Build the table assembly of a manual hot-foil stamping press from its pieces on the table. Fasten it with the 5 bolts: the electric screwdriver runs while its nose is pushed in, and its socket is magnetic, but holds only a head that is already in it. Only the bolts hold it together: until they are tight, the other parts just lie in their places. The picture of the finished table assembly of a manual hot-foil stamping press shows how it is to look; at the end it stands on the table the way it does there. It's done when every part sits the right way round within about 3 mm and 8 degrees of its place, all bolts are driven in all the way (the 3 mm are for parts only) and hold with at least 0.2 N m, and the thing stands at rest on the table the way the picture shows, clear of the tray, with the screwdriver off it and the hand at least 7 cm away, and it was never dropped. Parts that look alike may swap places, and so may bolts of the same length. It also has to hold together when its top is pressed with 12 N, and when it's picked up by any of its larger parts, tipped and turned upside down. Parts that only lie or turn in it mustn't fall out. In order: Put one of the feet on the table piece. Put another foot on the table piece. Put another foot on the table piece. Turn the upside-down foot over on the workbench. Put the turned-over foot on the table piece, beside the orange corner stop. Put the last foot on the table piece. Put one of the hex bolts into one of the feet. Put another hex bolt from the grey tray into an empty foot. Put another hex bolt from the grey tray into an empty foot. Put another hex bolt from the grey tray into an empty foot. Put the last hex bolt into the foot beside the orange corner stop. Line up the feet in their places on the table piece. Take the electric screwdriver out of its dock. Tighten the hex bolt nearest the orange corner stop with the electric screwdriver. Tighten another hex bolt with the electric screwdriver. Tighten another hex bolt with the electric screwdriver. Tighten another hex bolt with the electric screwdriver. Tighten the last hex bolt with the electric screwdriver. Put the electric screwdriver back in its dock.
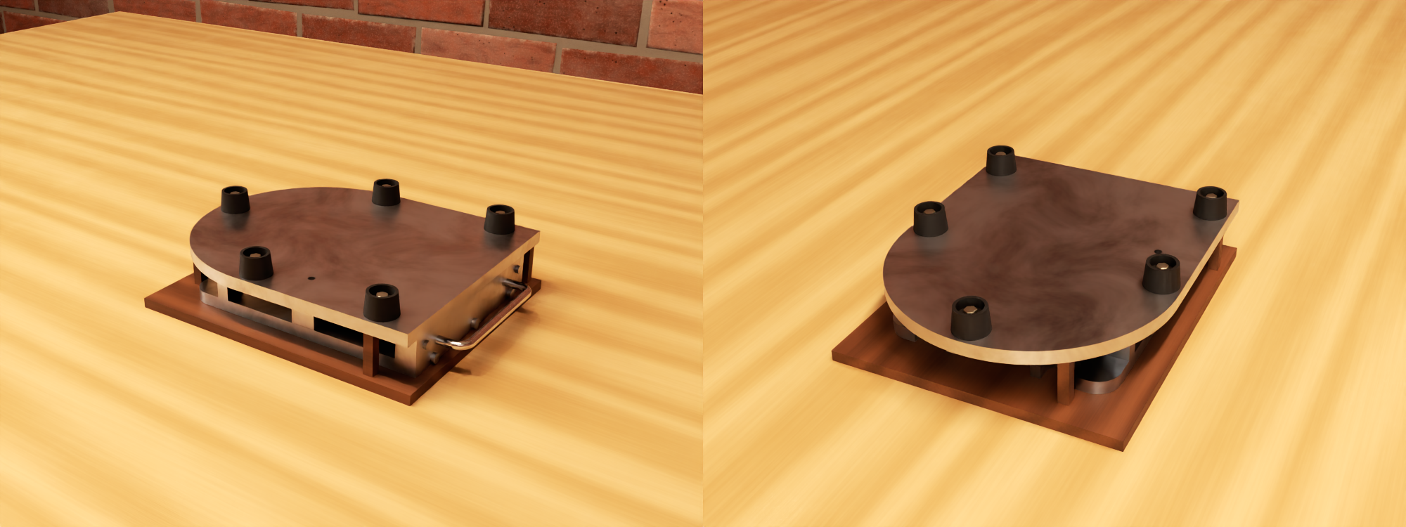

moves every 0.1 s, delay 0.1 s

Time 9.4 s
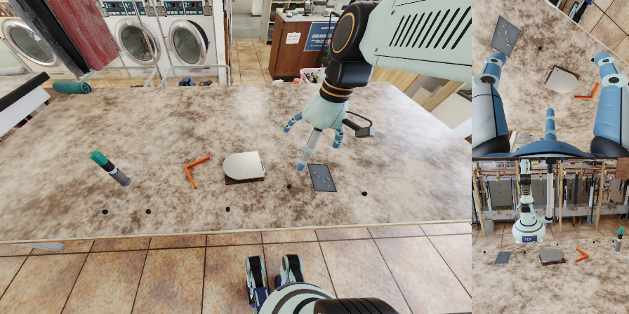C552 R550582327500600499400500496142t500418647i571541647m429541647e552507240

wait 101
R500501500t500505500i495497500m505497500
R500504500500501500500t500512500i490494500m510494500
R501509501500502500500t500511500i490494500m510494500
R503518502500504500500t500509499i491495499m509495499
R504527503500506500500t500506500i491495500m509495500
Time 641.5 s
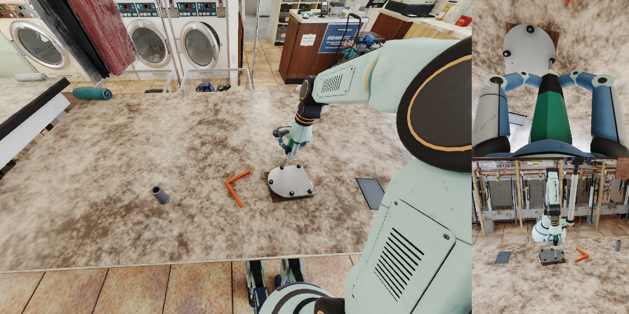C551 R554619355496600498523503597029t500477632i519509632m481512632e553517278

R499503500
hold
hold
R500503499
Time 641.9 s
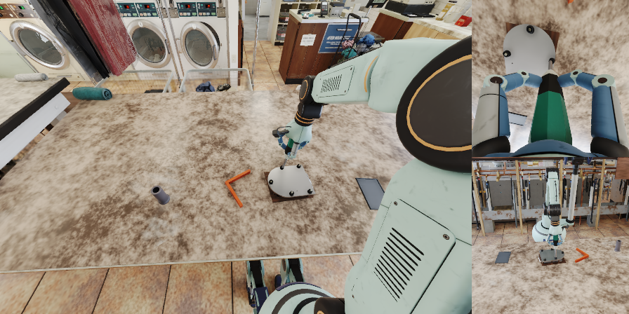C551 R553619355496600498523503597029t500477632i519509632m481512632e553517278

R501503499
hold
R501503500
R501503501
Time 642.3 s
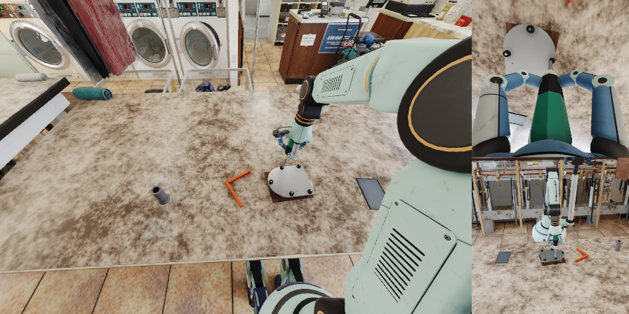C551 R554619355496600498523503597029t500477632i519509632m481512632e553517278

hold
R500503501
R499503501
R499503500
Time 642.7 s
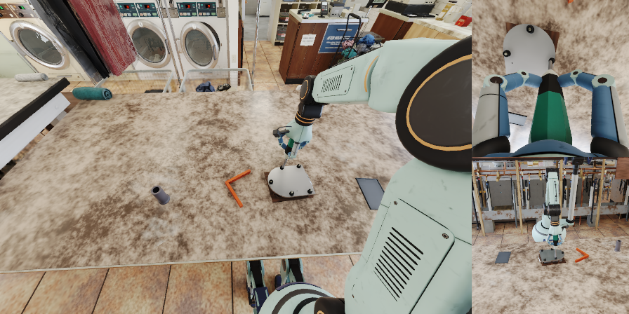C551 R554619355496600498523503597029t500477632i519509632m481512632e553517279

R500503499
hold
hold
hold
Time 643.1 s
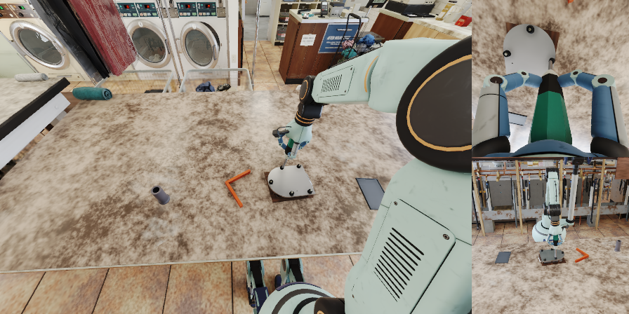C551 R554619355496600498523503597029t500477632i519509632m481512632e553517278

hold
R500502500
R500501500
R500499500
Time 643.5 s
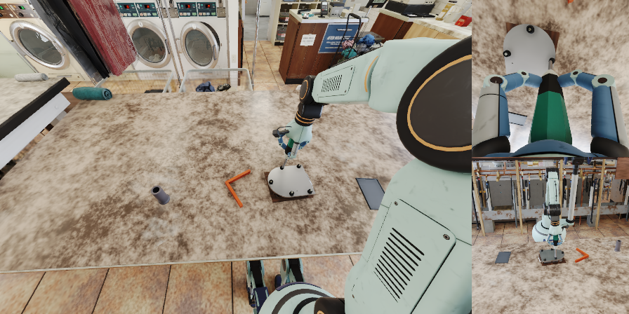C551 R554618355496600498523503597029t500477632i519509632m481512632e553517278

R500498500
R500497500
hold
hold
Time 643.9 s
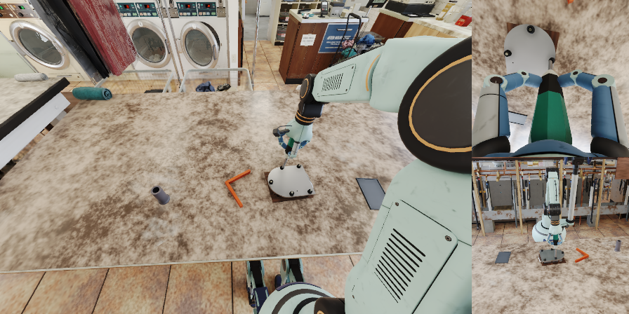C551 R554618355496600498523503597029t500477632i519509632m481512632e553517278

hold
hold
hold
hold
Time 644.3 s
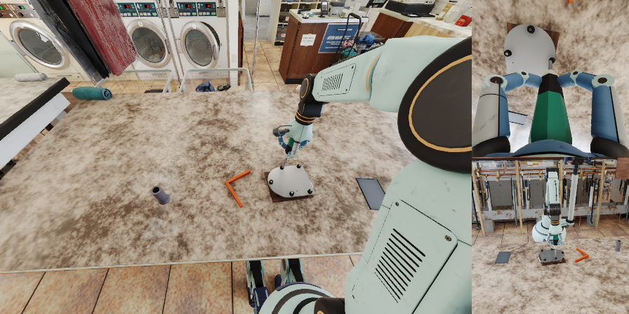C551 R554618355496600498523503597029t500477632i519509632m481512632e553517278

hold
hold
hold
hold
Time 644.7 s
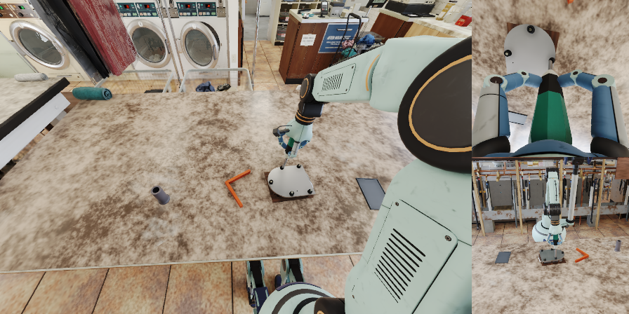C551 R554618355496600498523503597029t500477632i519509632m481512632e553517278

hold
hold
hold
hold
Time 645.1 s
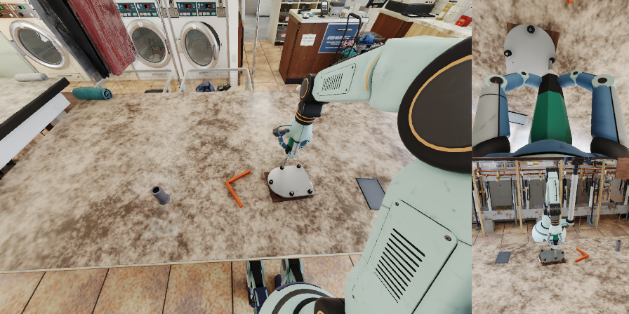C551 R554618355496600498523503597029t500477632i519509632m481512632e553517278

hold
R501499498
hold
hold
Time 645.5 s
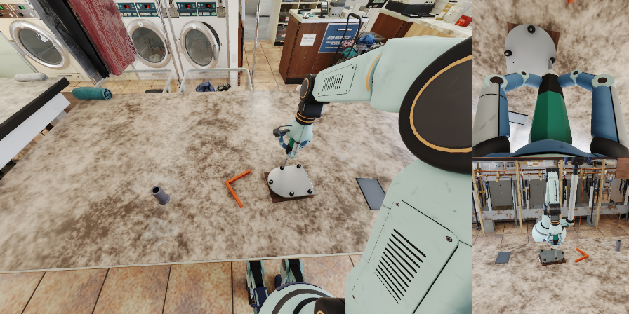C551 R554618354496600498523503597029t500477632i519509632m481512632e553516277

R500500500
R500501500
R500502500
R500503499
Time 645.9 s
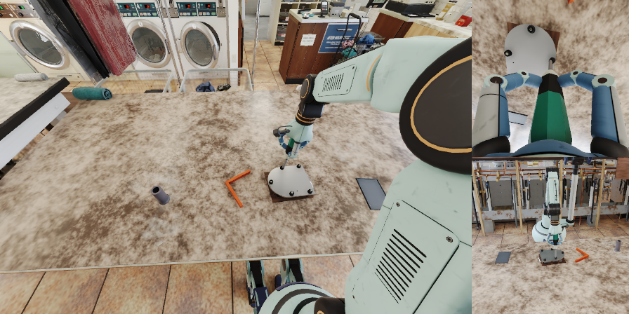C551 R554618355496600498523503597029t500477632i519509632m481512632e553517278

hold
hold
hold
hold
hold
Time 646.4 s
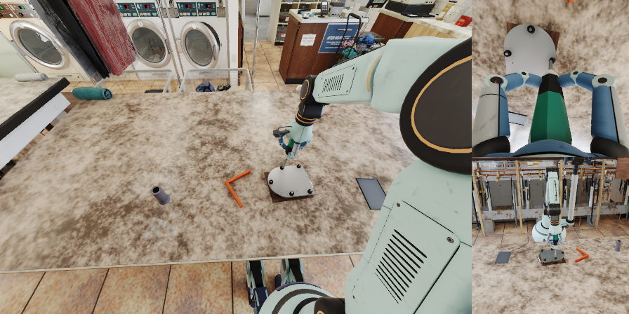C551 R554618355496600498523503597029t500477632i519510632m481513632e553516277

hold
hold
R500502499
hold
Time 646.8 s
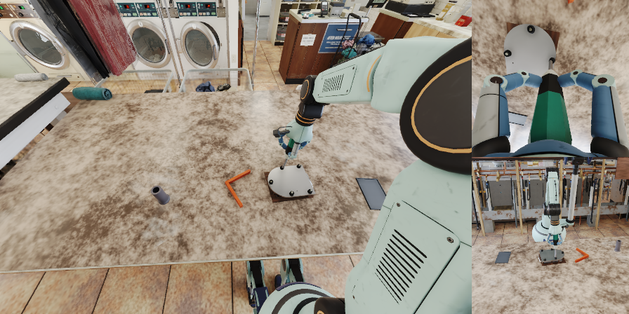C551 R554618354496600498523503597029t500477632i519510632m481513632e553516277

R500503499
hold
R500503499
hold
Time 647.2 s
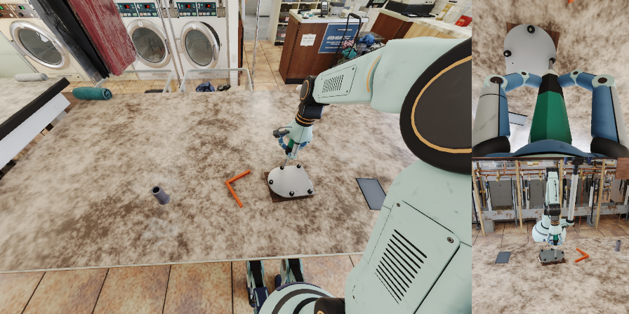C551 R554618354496600498523502597029t500477632i519510632m481513632e553516277

R500503500
hold
hold
hold
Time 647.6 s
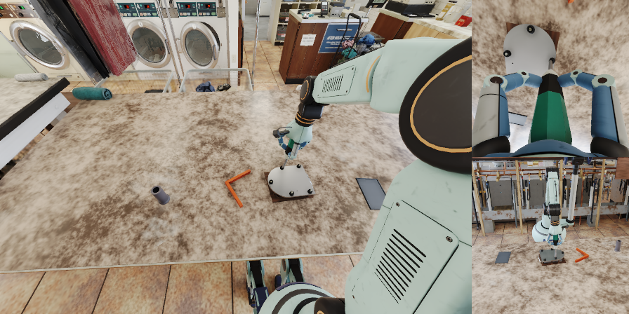C551 R554619355496600498523503597029t500477632i519510632m481512632e553517278

hold
hold
hold
hold
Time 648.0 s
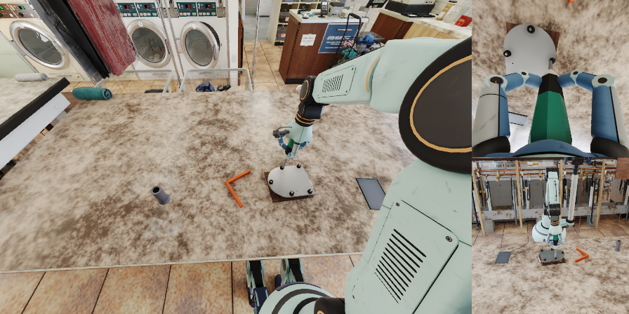C551 R554619355496600498523503597029t500477632i519510632m481512632e553517278

hold
R500503499
hold
hold
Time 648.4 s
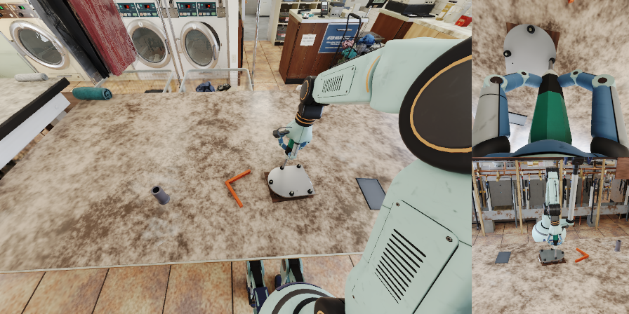C551 R554619355496600498523503597029t500477632i519510632m481513632e553517278

hold
hold
hold
hold
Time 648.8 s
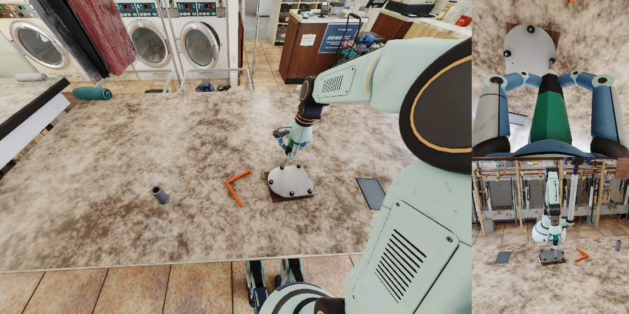C551 R554619355496600498523503597029t500477632i519510632m481512632e553517278

R500503500
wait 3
R500503499
R501503498
hold
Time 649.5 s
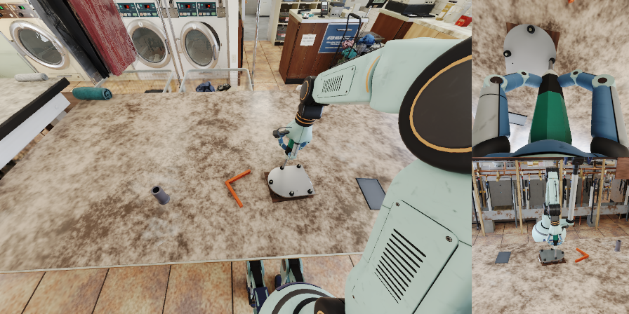C551 R554619354496600498523503597029t500477632i519510632m481513632e553517278

R501503499
R501503500
R500503501
hold
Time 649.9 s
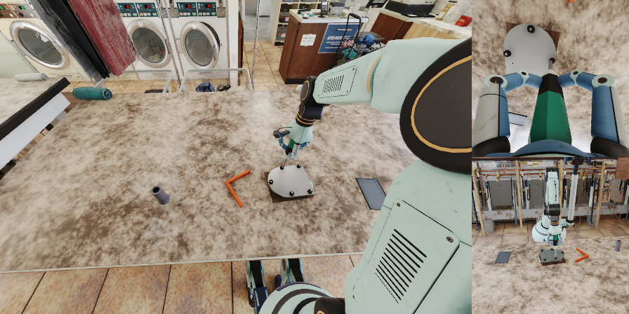C551 R554619355496600498523503597029t500477632i519509632m481512632e553517278

R500503499
hold
hold
hold
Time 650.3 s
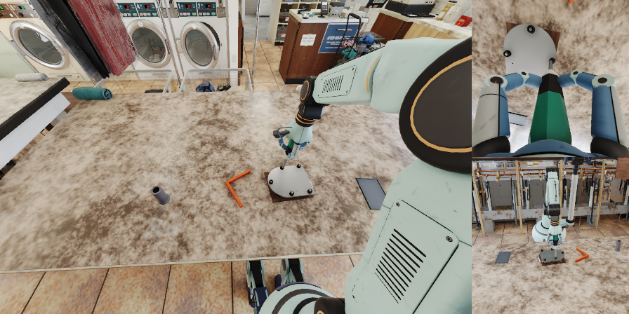C551 R554619354496600498523503597029t500477632i519509632m481512632e553517278

hold
hold
hold
hold
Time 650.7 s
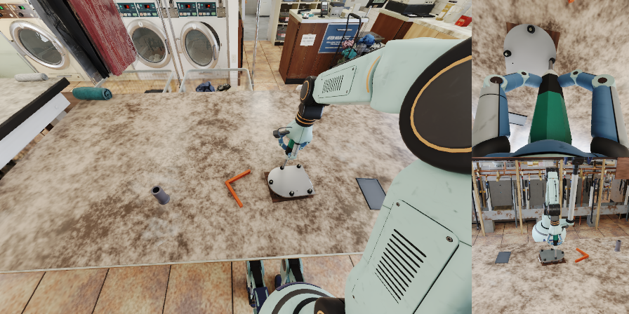C551 R554619354496600498523503597029t500477632i519509632m481512632e553517278

Ri474488479
hold
hold
Rm523484480
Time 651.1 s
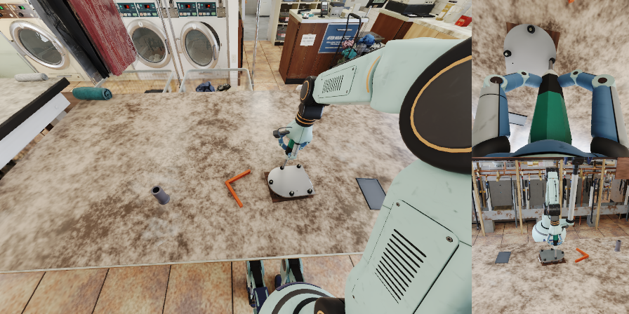C551 R554619354496600498523503597029t500477632i519510632m481512632e553517278

R499503499
hold
R500503500
hold
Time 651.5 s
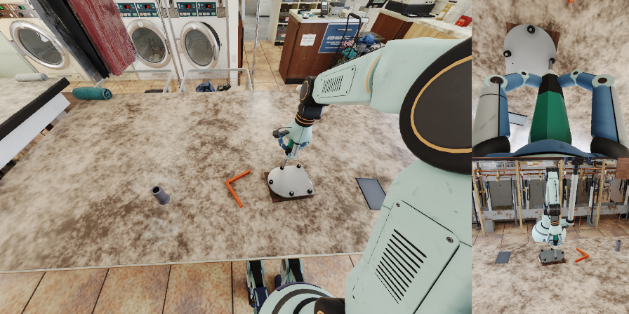C551 R554619354496600498523502597029t500477632i519510632m480512632e553517278

R499503500
hold
R500503499
R501503498m523485480
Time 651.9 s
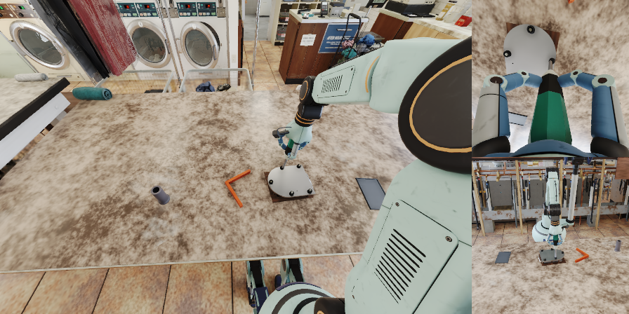C551 R554619354496600498523503597029t500477632i519510632m480512632e553517278

R502503499i474487479
hold
R501503501
R500503501
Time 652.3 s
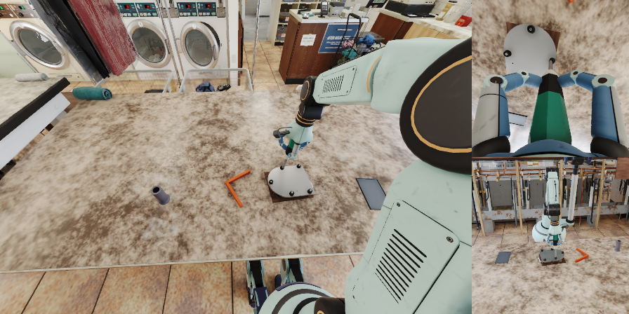C551 R554619355496600498523503597029t500477632i519510632m481512632e553517278

hold
hold
hold
hold
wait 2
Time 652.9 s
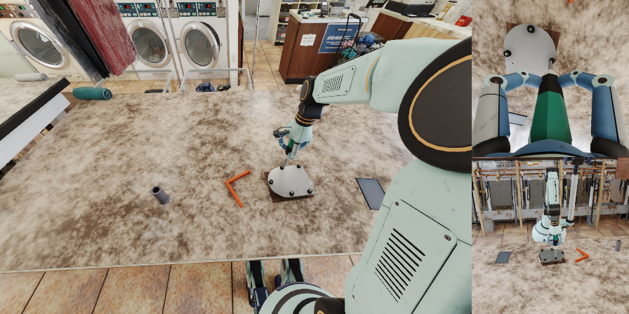C551 R554619355496600498523503597029t500477632i519510632m481512632e553517278

hold
hold
R500502500
R500500500
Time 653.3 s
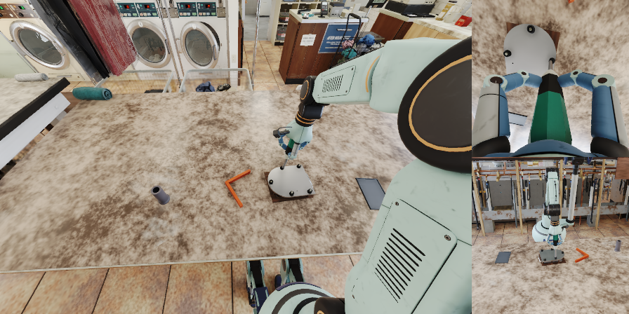C551 R554619355496600498523503597029t500477632i519510632m481512632e553517278

R500499500
R500498500
R500497499
hold
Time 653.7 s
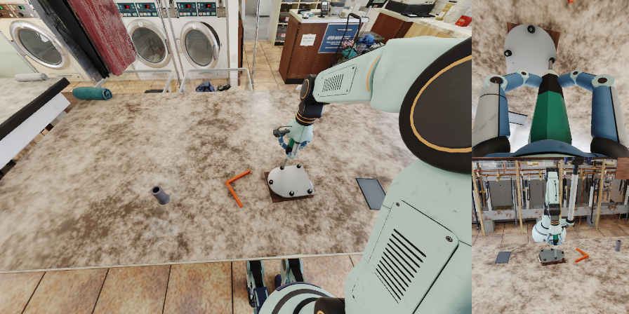C551 R554618355496600498523503597029t500477632i519510632m480512632e553516277

hold
hold
hold
hold
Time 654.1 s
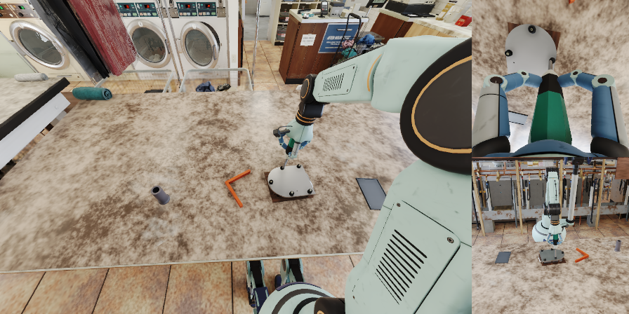C551 R554618354496600498523503597029t500477632i519510632m480512632e553516277

hold
hold
hold
hold
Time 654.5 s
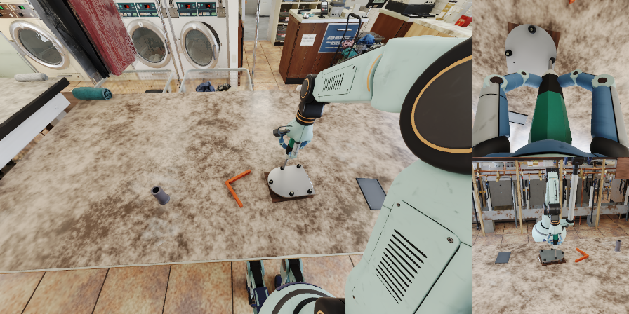C551 R554618354496600498523503597029t500477632i519510632m480512632e553516277

hold
hold
hold
hold
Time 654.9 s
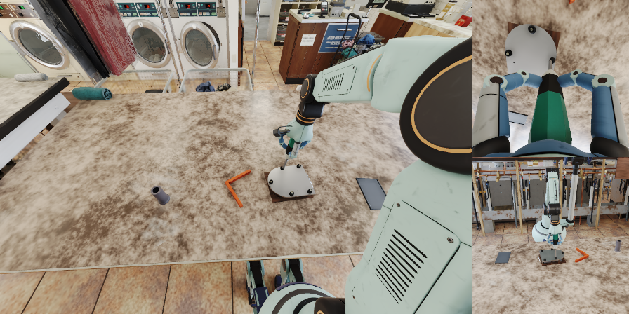C551 R554618354496600498523503597029t500477632i519510632m480512632e553516277

hold
hold
R501499500
hold
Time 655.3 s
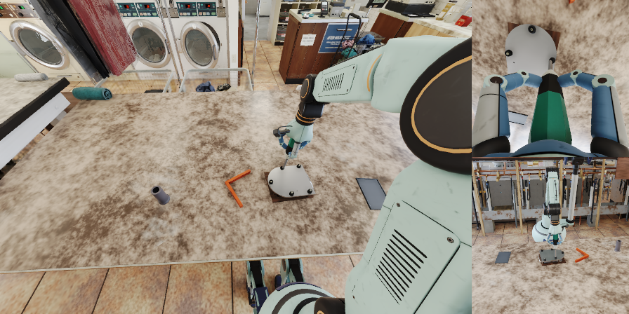C551 R554618354496600498523503597029t500477632i519510632m480512632e553516277

hold
R500500500
R500501500
R500502500
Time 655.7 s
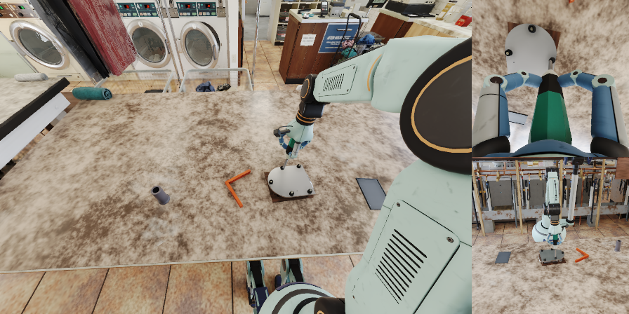C551 R554618354496600498523503597029t500477632i519510632m480512632e553517278

R500502499
hold
R500502500
hold
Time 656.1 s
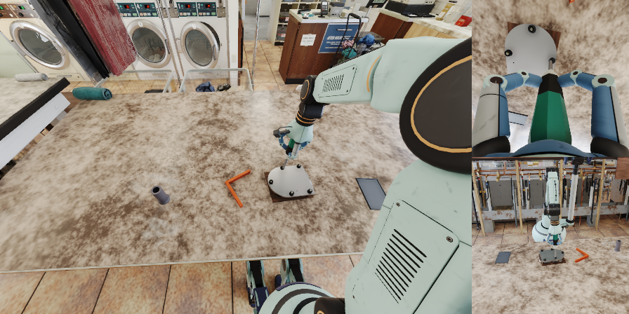C551 R554618354496600498523503597029t500477632i519510632m480512632e553517278

hold
hold
hold
hold
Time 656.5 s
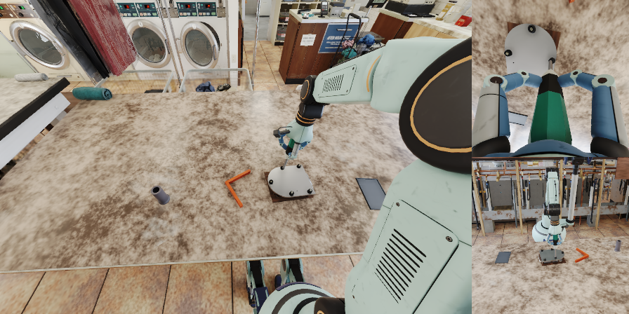C551 R554618354496600498523503597029t500477632i519510632m480512632e553517278

hold
R500502500
hold
R500503500
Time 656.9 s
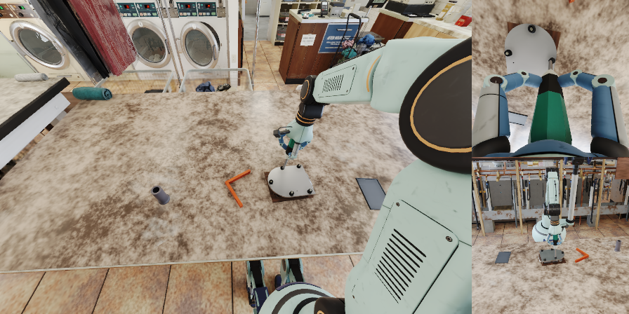C551 R554618354496600498523503597029t500477632i519510632m480512632e553517278

hold
R500503500
hold
hold
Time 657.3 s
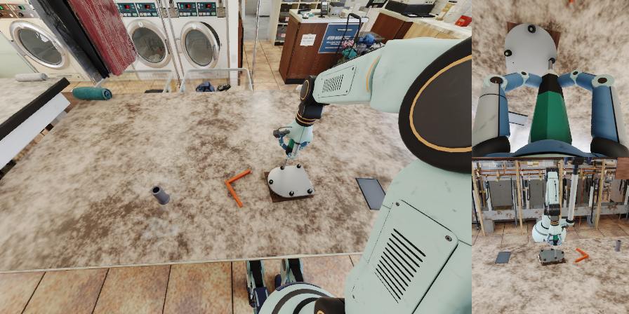C551 R554619354496600498523503597029t500477632i519510632m480512632e553517278

hold
hold
hold
hold
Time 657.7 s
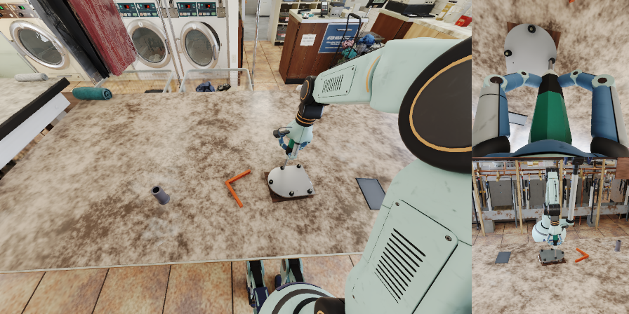C551 R554619354496600498523503597029t500477632i519510632m480512632e553517278

hold
hold
hold
R500503500
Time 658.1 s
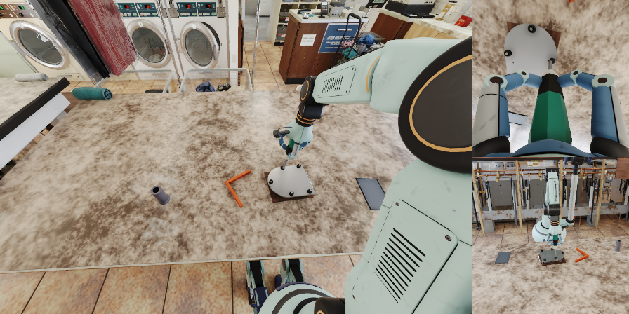C551 R554619354496600498523503597029t500477632i519510632m480512632e553517278

hold
hold
R500503500
hold
R500504500
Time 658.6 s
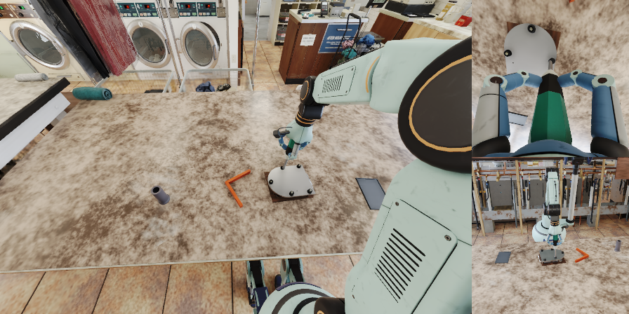C551 R554619354496600498523503597029t500477632i519510632m480512632e553517278

hold
hold
hold
Rm523486481
